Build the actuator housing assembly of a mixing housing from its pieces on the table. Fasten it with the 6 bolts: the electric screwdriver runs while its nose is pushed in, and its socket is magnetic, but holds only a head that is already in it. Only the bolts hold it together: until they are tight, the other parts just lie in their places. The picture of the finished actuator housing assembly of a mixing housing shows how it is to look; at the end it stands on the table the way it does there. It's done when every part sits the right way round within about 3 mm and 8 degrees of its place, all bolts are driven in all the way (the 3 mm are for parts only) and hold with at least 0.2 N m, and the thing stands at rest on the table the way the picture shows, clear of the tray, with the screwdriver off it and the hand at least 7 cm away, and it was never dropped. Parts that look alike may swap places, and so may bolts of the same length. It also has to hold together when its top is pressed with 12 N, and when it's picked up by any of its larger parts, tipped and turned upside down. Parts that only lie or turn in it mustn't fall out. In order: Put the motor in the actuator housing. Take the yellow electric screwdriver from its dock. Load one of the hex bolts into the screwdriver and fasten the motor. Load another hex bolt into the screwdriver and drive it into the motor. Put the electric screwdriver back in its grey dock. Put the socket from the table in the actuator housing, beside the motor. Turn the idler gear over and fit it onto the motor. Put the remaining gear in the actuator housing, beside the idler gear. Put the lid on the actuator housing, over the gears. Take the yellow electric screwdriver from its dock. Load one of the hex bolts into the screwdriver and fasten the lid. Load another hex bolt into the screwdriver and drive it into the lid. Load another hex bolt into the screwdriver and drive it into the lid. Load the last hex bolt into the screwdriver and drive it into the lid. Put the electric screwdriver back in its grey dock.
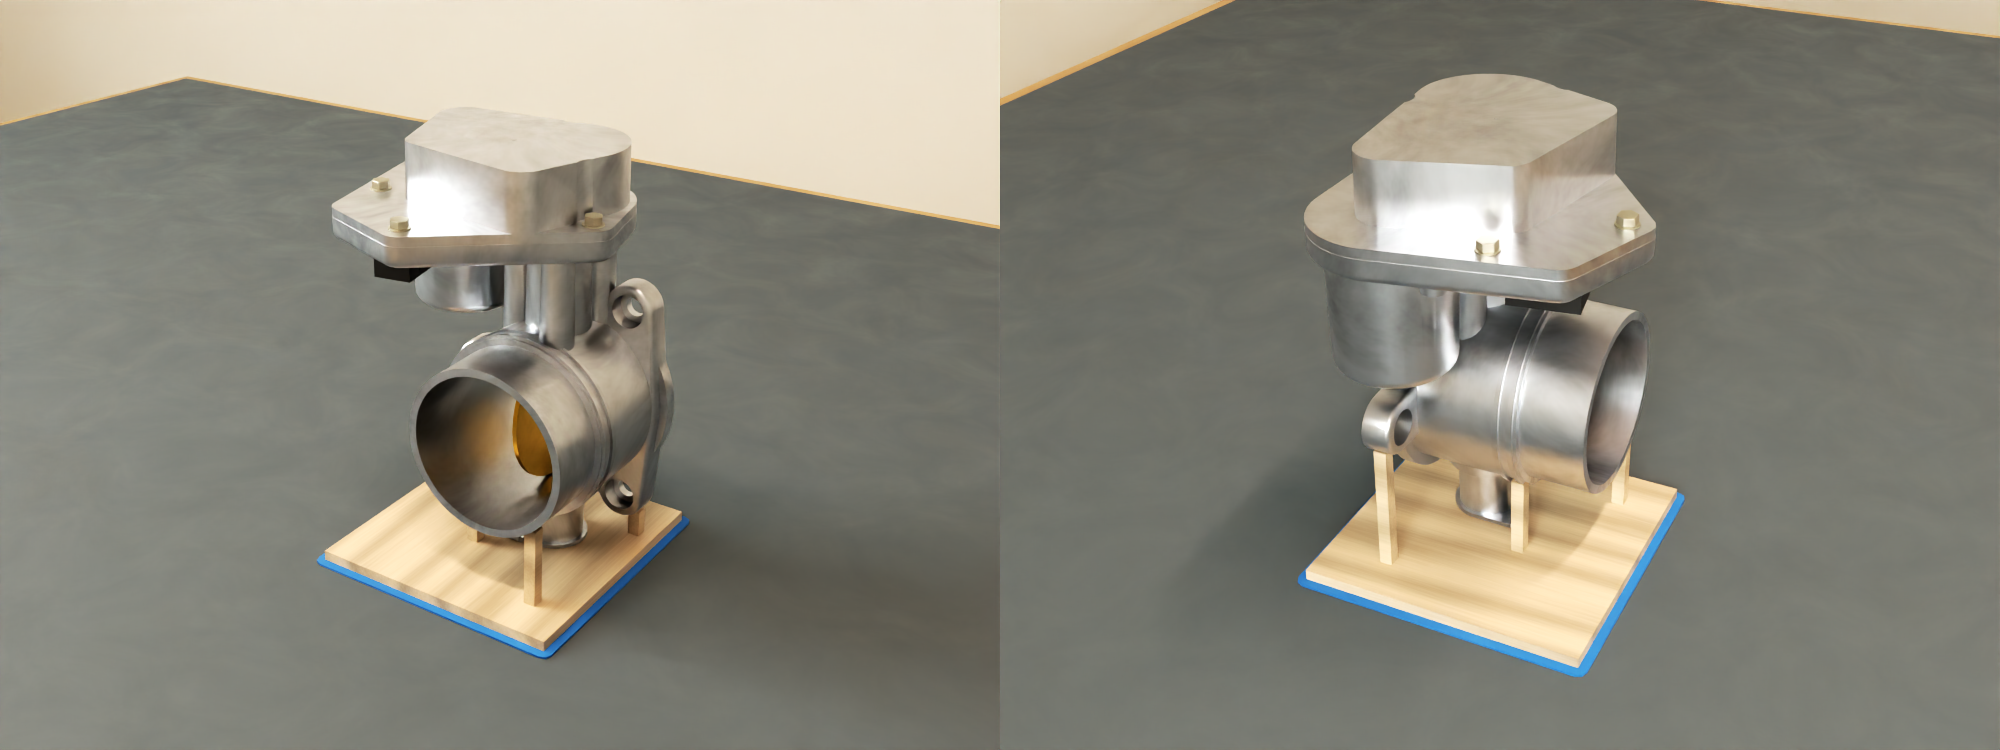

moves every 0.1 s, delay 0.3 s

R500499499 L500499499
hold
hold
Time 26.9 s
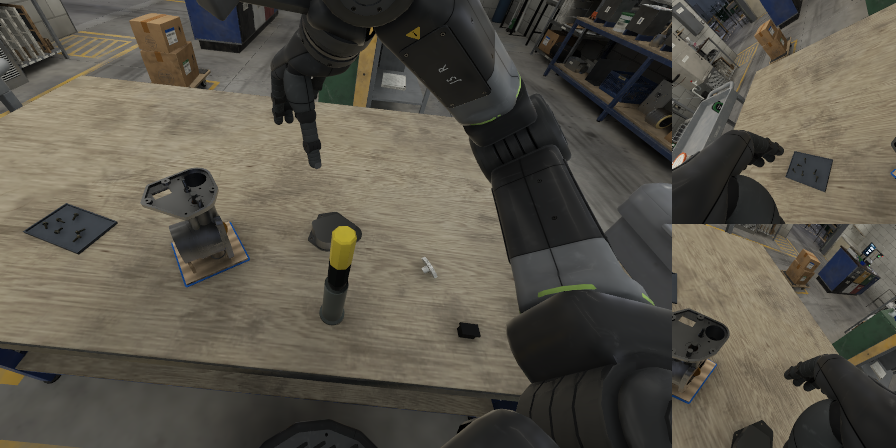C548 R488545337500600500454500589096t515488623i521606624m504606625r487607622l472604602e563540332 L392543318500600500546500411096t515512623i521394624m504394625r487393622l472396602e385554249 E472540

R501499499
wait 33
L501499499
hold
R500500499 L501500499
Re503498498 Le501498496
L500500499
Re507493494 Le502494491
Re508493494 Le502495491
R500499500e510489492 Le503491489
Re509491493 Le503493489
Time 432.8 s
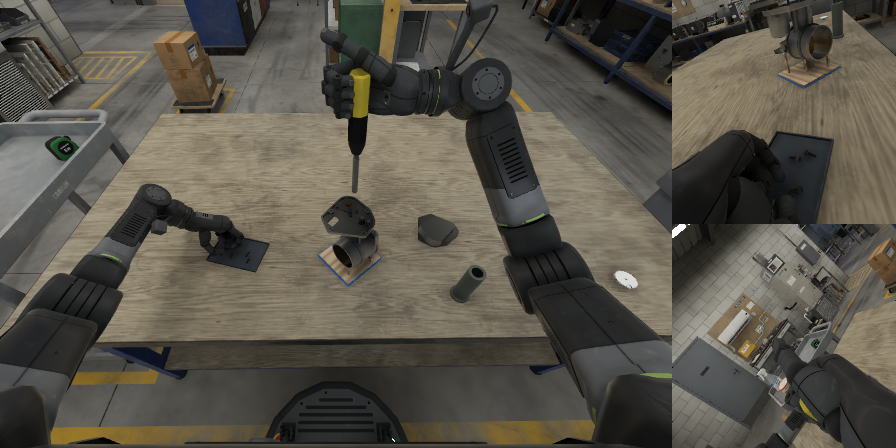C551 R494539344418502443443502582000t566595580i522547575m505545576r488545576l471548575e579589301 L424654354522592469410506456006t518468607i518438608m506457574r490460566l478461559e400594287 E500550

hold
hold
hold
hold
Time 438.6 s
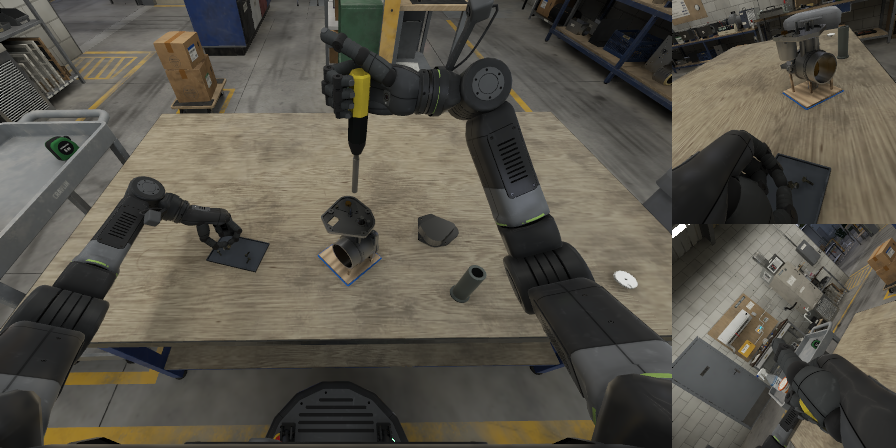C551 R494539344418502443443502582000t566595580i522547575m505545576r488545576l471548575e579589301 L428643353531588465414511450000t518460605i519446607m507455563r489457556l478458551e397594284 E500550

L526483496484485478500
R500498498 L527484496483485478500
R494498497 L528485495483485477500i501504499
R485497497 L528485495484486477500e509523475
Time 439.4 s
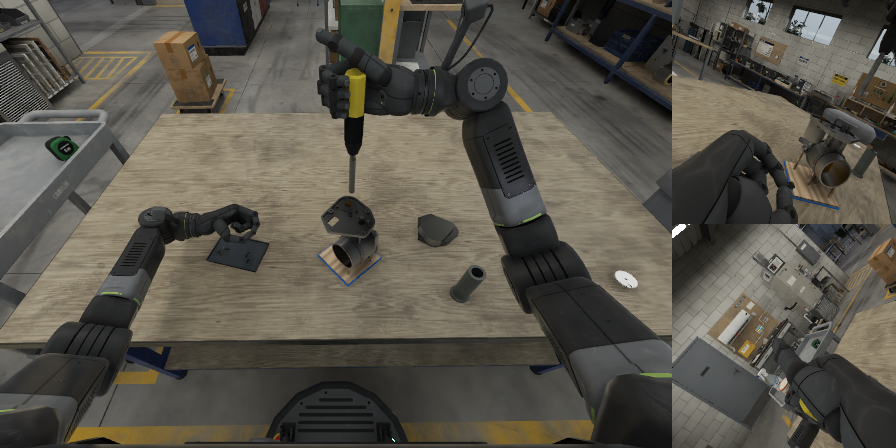C551 R490539344418502442443502582000t566595580i522547575m505545576r488545576l471548575e576589302 L451627351587530461454521414000t518460606i519446607m507455563r489457556l478458551e404609272 E500550

R448495494e479485512 L526486495485486479500
R453494494 L525487495487488481500
R462496495 L521490495489490484500
R472497496 L516491496492492488500
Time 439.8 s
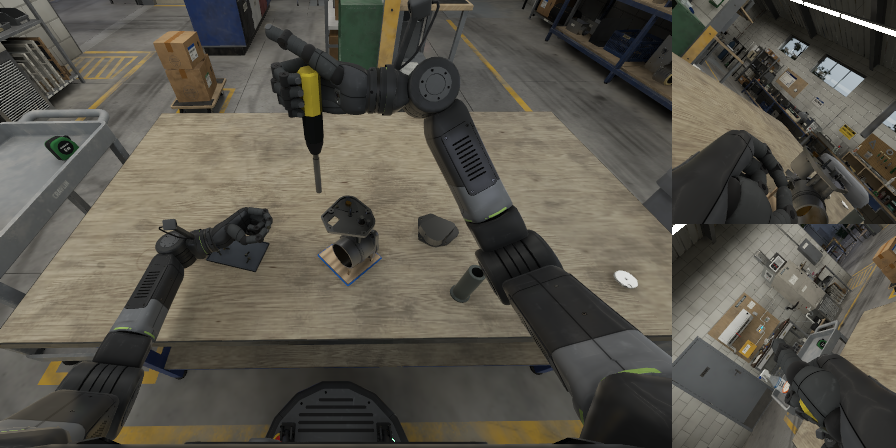C551 R470538342418502443443502582000t566595580i522547575m505545576r488545576l471548575e567586307 L462621349597496477477511403000t518460606i519446607m507455563r489457556l478458551e411618259 E500550

R485497498 L509494498
R494498498 L505497498498498498500
hold
L502499499500500500500
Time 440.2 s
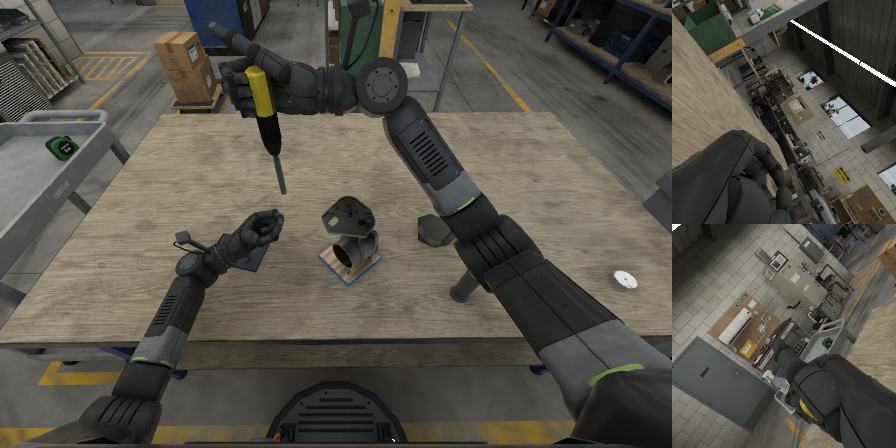C551 R456537341418502443443501582000t566595580i522547575m505545576r488545576l471548575e559583309 L469616349596474491491501400000t518460606i519446607m507455563r489457556l478458551e418623251 E500550

hold
L501498499
R501498499
hold
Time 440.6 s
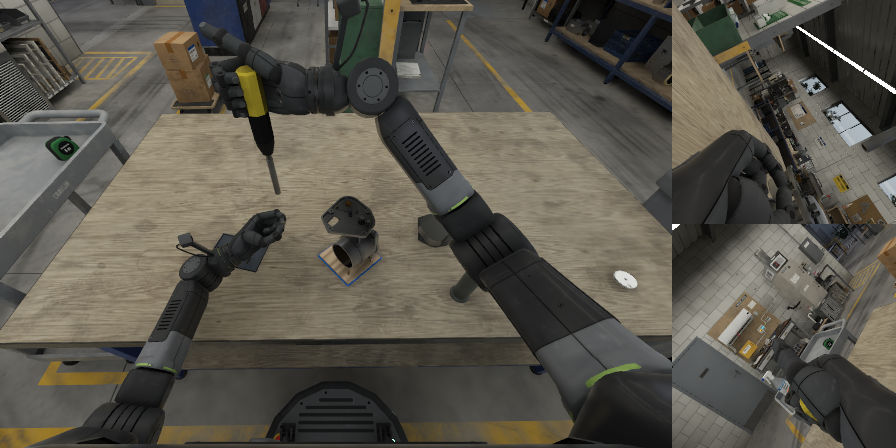C551 R455537341418502443443502582000t566595580i522547575m505545576r488545576l471548575e559583309 L470616349596473492492500400000t518460606i519446607m507455563r489457556l478458551e418623251 E500550

hold
hold
L501499499
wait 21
Li501503499
hold
hold
hold
hold
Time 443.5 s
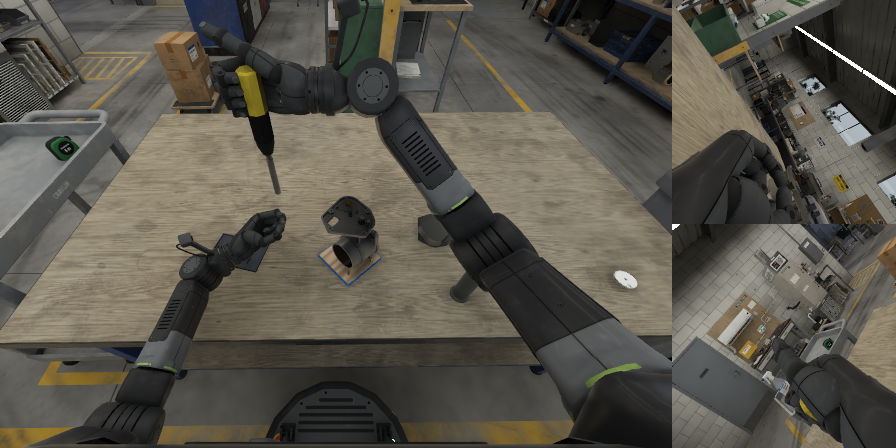C551 R455537341418502443443502582000t566595580i522547575m505545576r488545576l471548575e558583309 L470616349596473492492500400000t518460606i519446607m507455563r489457556l478458551e418623251 E500550

Lt501495497
L501496499500499500500
L501490499500496501500i500504498
L502482499501492501500
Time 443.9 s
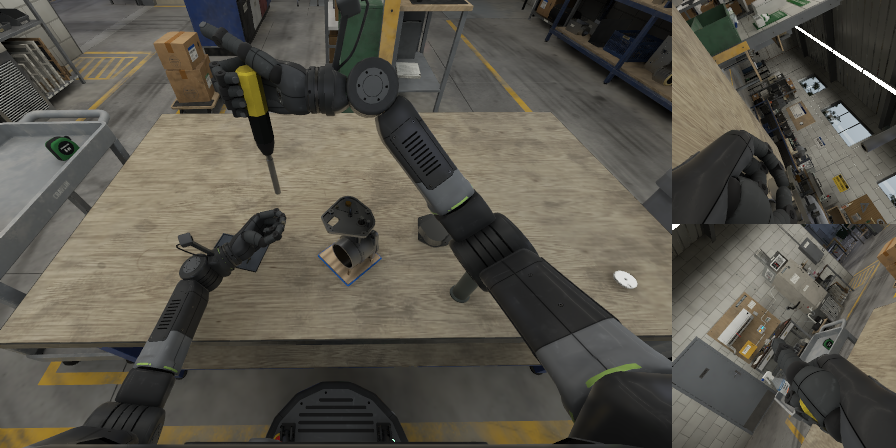C551 R455537341418502443443502582000t566595580i522547575m505545576r488545576l471548575e558583309 L470616349596473492492500400000t518460606i520446608m507455563r489457556l478458551e418623251 E500550

L502476499501488502500
L503472498501486502500
L503471499501485502500e494500483
L503472499501487501500
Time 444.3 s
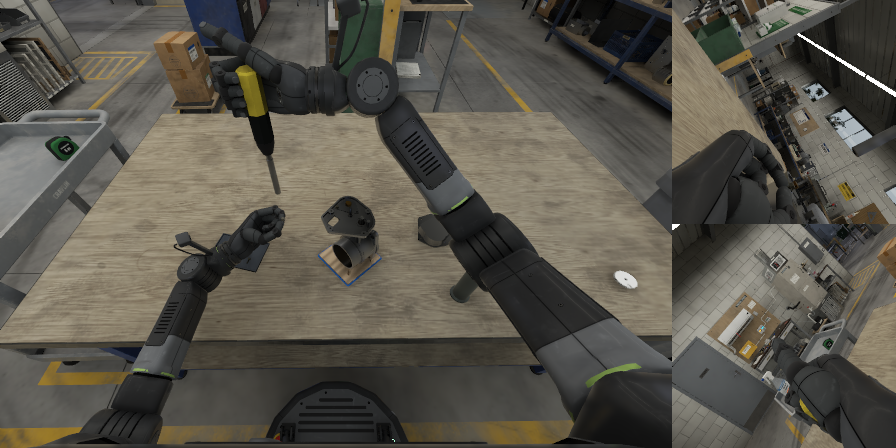C551 R455537341418502443443502582000t566595580i522547575m505545576r488545576l471548575e559583309 L470611349597475501501501400000t518460606i519446608m507455563r489457556l478458551e418624247 E500550

L502477500501489501500
L501483500501492501500
L501491499
L501496499
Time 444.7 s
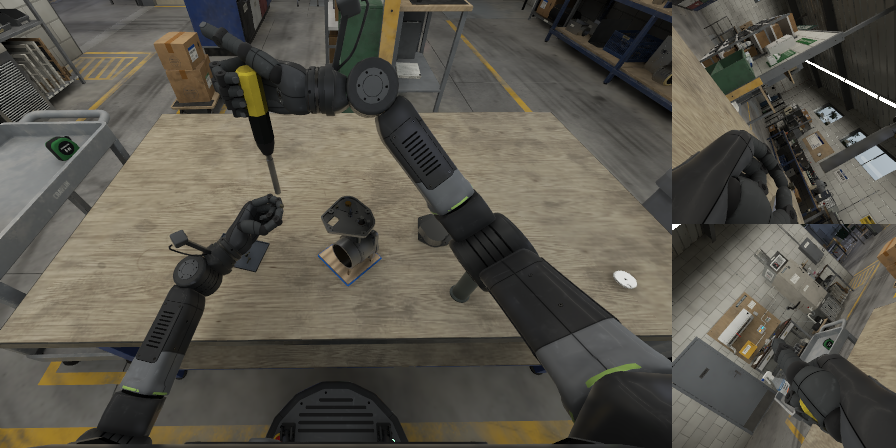C551 R455537341418502443443502582000t566595580i522547575m505545576r488545576l471548575e558583309 L470602350596477516517502401000t518460606i519446608m507455563r489457556l478458551e416623243 E500550

hold
hold
hold
hold
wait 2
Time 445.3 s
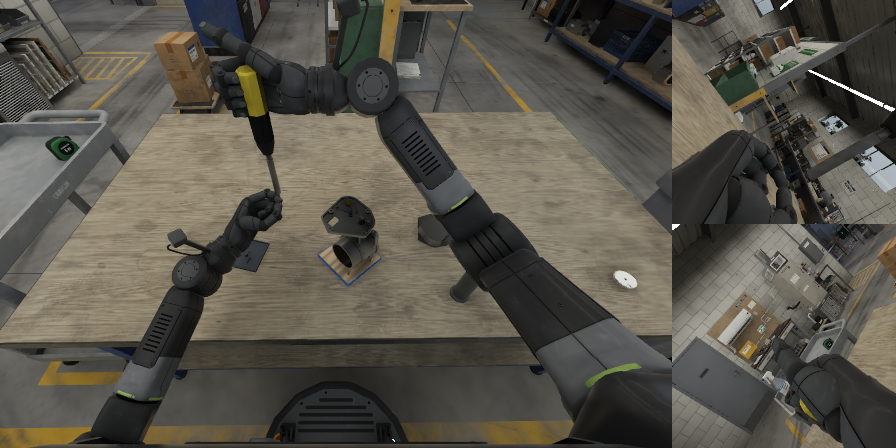C551 R455537341418502443443502582000t566595580i522547575m505545576r488545576l471548575e558583309 L470599350595477521522502402000t518460606i519446608m507455563r489457556l478458551e414623241 E500550

Li501503498
hold
hold
Lt501495497
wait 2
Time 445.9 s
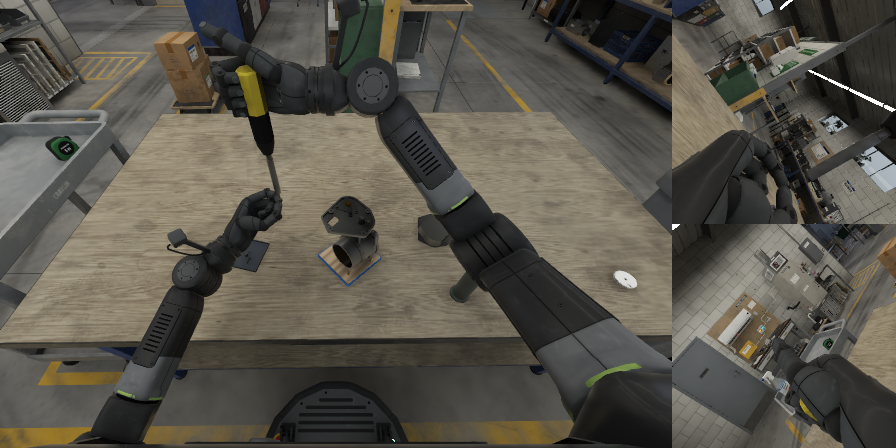C551 R455537341418502443443502582000t566595580i522547575m505545576r488545576l471548575e558583309 L470599350595477521522502402000t518460605i519446608m507455563r489457556l478458551e414623241 E500550

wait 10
Lt502495497
hold
hold
hold
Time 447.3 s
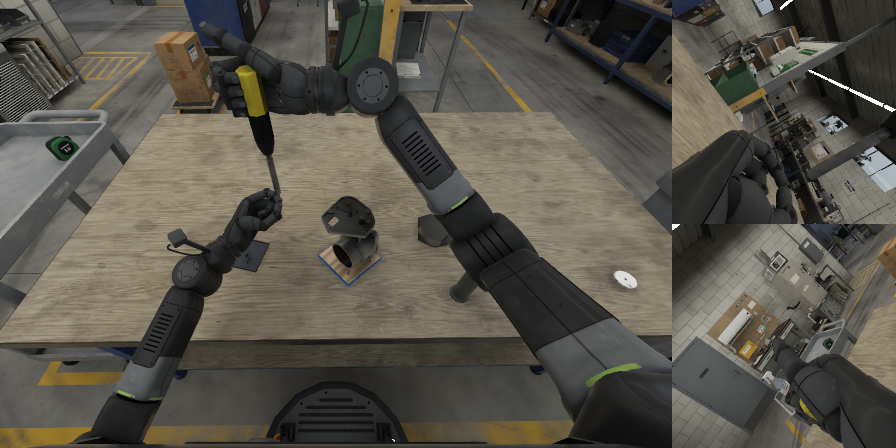C551 R455537341418502443443502582000t566595580i522547575m505545576r488545576l471548575e558583309 L470599350595477521522502402000t518460605i519446607m507455563r489457556l478458551e414623241 E500550

hold
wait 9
L501495499500499500500
L500490498499499499500
L499487498
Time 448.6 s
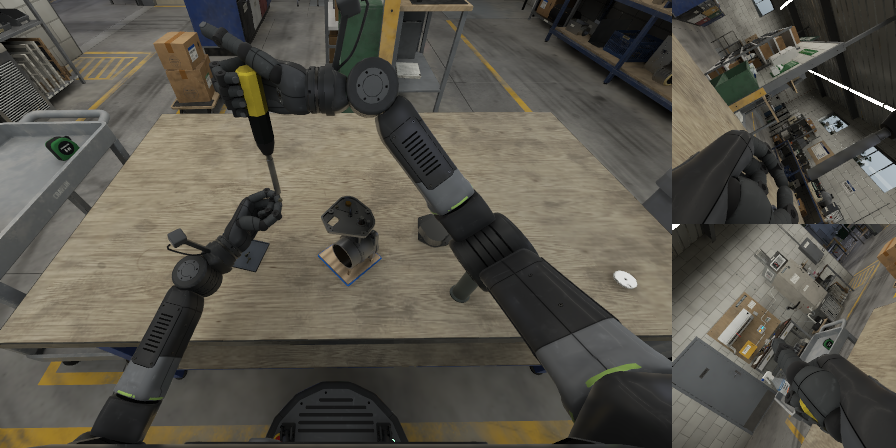C551 R455537341418502443443502582000t566595580i522547575m505545576r488545576l471548575e558583309 L470599350595477521522502402000t519460606i519446607m507455563r489457556l478458551e414623241 E500550

L499488498
L501491499i500503499
hold
L501497499
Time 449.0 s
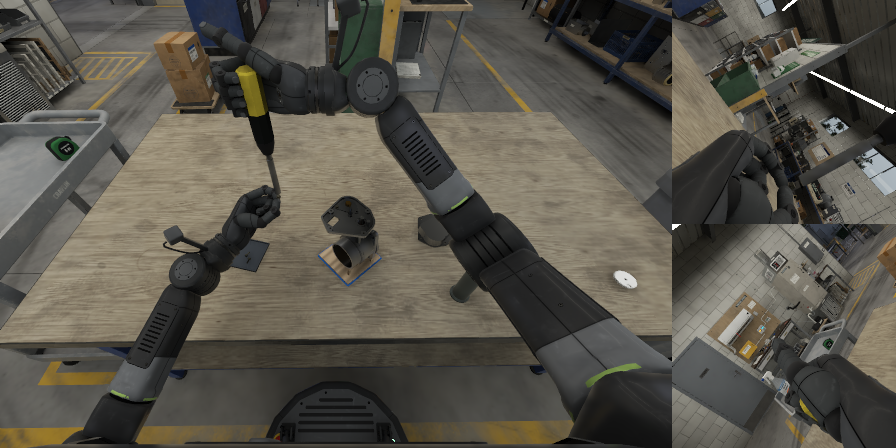C551 R455537341418502443443502582000t566595580i522547575m505545576r488545576l471548575e558583309 L470596350595477522523501403000t519460606i519446607m507455563r489457556l478458551e412622241 E500550

hold
hold
Lt500494497
hold
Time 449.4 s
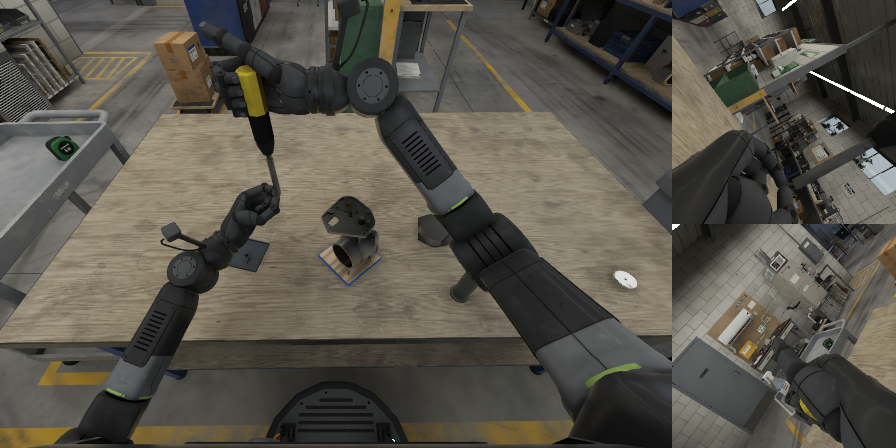C551 R455537341418502443443502582000t566595580i522547575m505545576r488545576l471548575e558583309 L470594350595477522523501403000t519460606i519446607m507455563r489457556l478458551e410621242 E500550

L502497499
Li501504498
hold
hold
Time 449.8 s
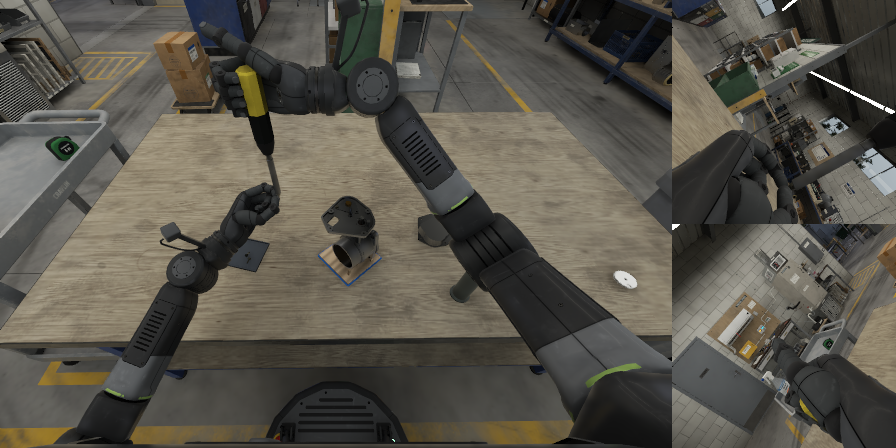C551 R455537341418502443443502582000t566595580i522547575m505545576r488545576l471548575e558583309 L470594350595477522523501403000t519459606i519446608m507455563r489457556l478458551e410621242 E500550

L501498499
hold
hold
hold
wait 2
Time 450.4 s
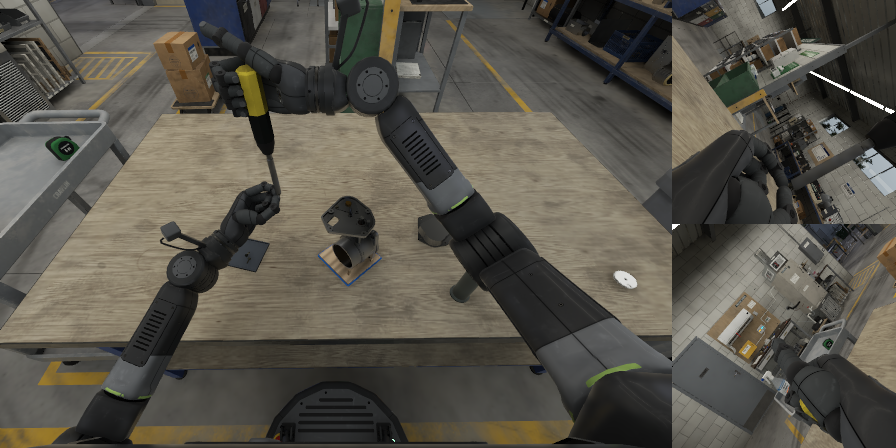C551 R455537341418503443443501582000t566595580i522547575m505545576r488545576l471548575e559583309 L470594350595477522523501403000t518459606i519446608m507455563r489457556l478458551e409621242 E500550

L502499499
hold
hold
L501499499
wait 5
Lt502494496
hold
L501499499
hold
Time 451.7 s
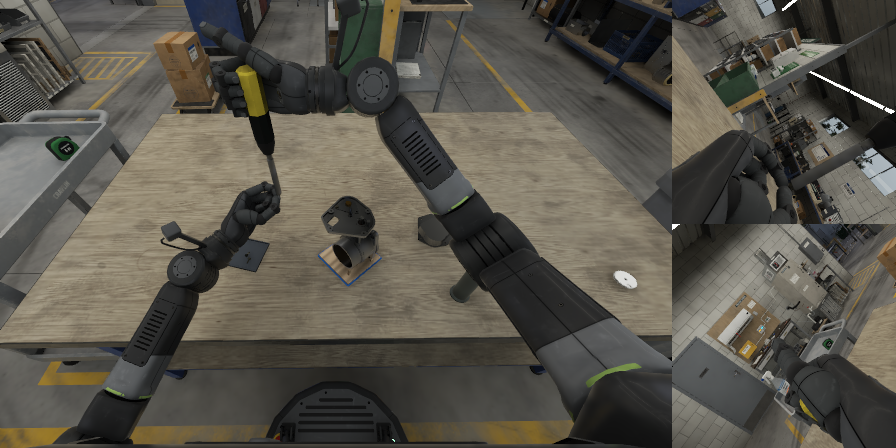C551 R455537341418502443443502582000t566595580i522547575m505545576r488545576l471548575e559583309 L470594350595477522523501403000t518459606i519446608m507455563r489457556l478458551e410621243 E500550

hold
hold
hold
hold
hold
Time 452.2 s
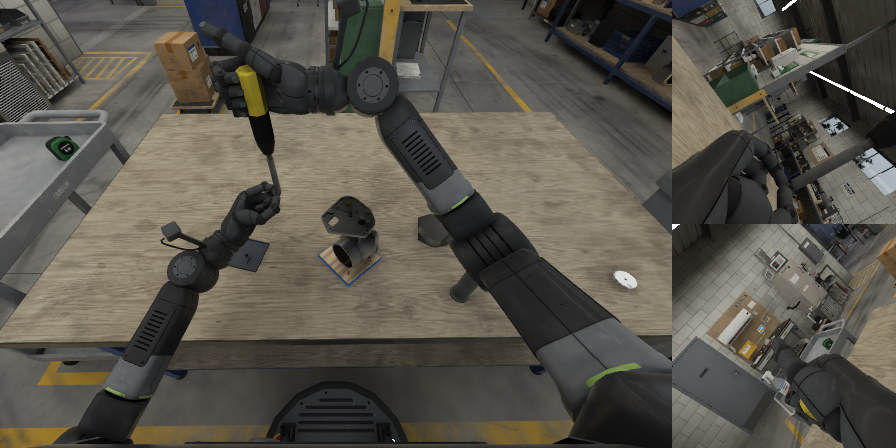C551 R455537341418503443443501582000t566595580i522547575m505545576r488545576l471548575e559583309 L470594350595477522523501403000t519459606i519446608m507455563r489457556l478458551e410621243 E500550

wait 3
L501502499
L501506498
L502510498
L503512499
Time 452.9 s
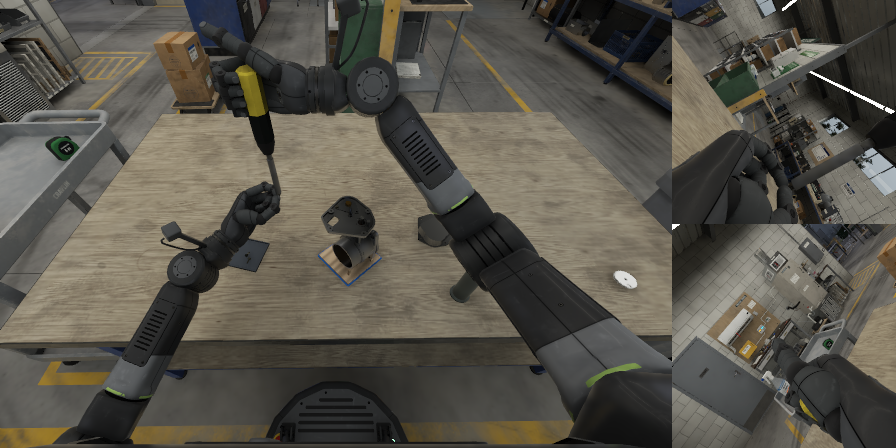C551 R455537341418503443443501582000t566595580i522547575m505545576r488545576l471548575e559583309 L470594350595477522523501403000t519459606i519446608m507455563r489457556l478458551e410621243 E500550

L503508500
L502504500
L501500499
hold
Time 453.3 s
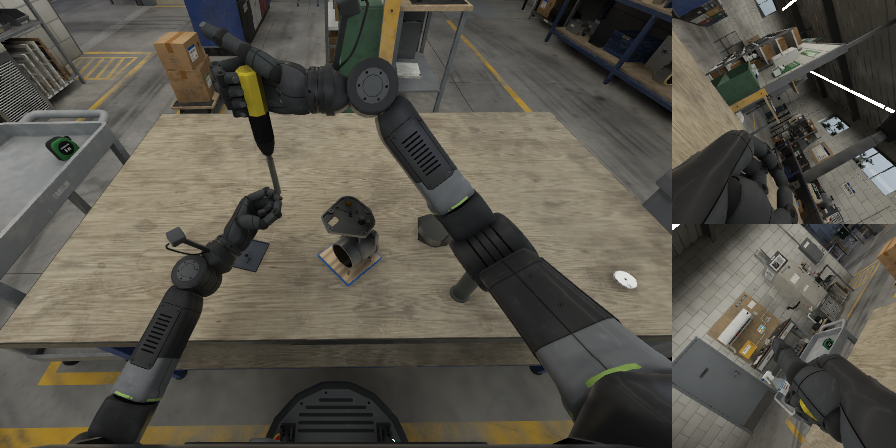C551 R455537341418502443443502582000t566595580i522547575m505545576r488545576l471548575e558583309 L471598350595477522523501403000t519459606i519446608m507455563r489457556l478458551e413623241 E500550

hold
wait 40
L501498499500502499500
L500496499499504498500
L500494499499506497500
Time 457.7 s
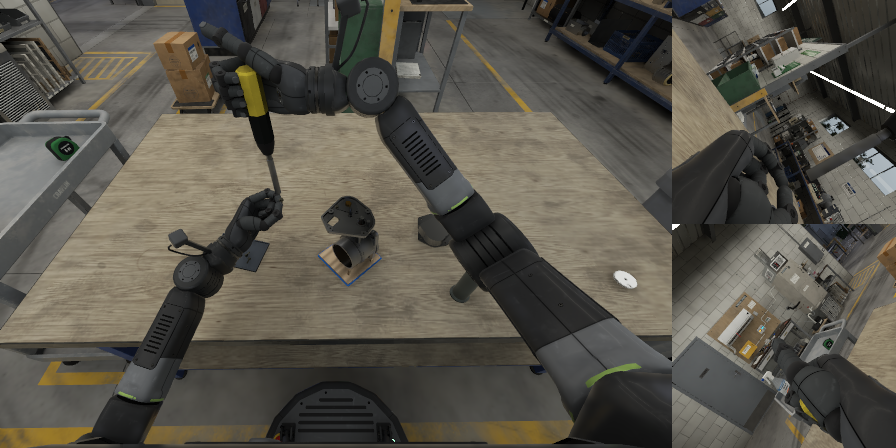C551 R455537341418502443443502582000t566595580i522547575m505545576r488545576l471548575e558583309 L471599350595477522523501403000t519459606i519446608m507455563r489457556l478458551e414623241 E500550

L500493499498508496500
L500494499498508495500
L500494499499508496500
L501493499500506497500
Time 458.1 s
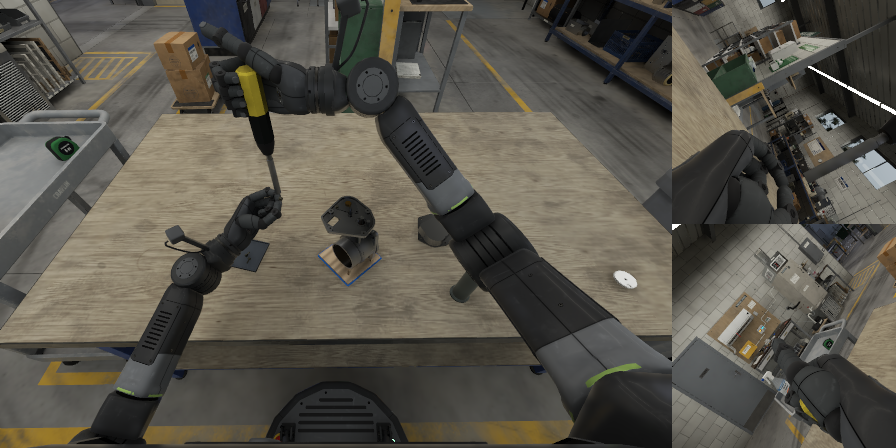C551 R455537341418502443443502582000t566595580i522547575m505545576r488545576l471548575e558583309 L471597350595473515515499401000t519459606i519446608m507455563r489457556l478458551e414623243 E500550

L502492499
L502493499
L502496499500500500500
L501498499
